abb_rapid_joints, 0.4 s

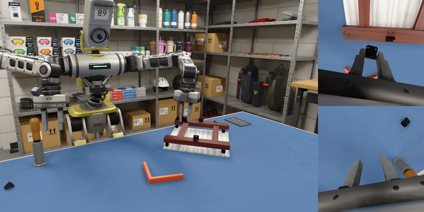R joints 112 57 -114 102 -90 77 69, 486 -299 193, 20 -7 -98, -43 -90 -2, 40. L joints 100 42 -107 75 103 -78 -26, 547 258 166, 5 -10 -99, 83 56 -1, 25. Torso joints 376. Base. Camera 1395 -386 507, -83 49 -26, 51 86 1
T_ROB_R: MoveAbsJ [112.2,56.9,-114.0,101.8,-90.3,77.0,69.1], vmax, fine, tool0;
T_ROB_R: g_MoveTo 40.3;
T_ROB_L: MoveAbsJ [100.4,42.0,-106.6,74.6,103.4,-77.7,-25.6], vmax, fine, tool0;
T_ROB_L: g_MoveTo 24.8;
Set_torso [376.0];
Set_base [0.0,0.0,0.0];

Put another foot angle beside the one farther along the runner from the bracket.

T_ROB_R: MoveAbsJ [103.2,56.2,-114.9,82.4,-81.5,77.0,74.7], vmax, fine, tool0;
T_ROB_R: g_MoveTo 42.3;
T_ROB_L: MoveAbsJ [94.2,36.9,-108.2,58.8,101.3,-78.0,-25.8], vmax, fine, tool0;
T_ROB_L: g_MoveTo 22.0;
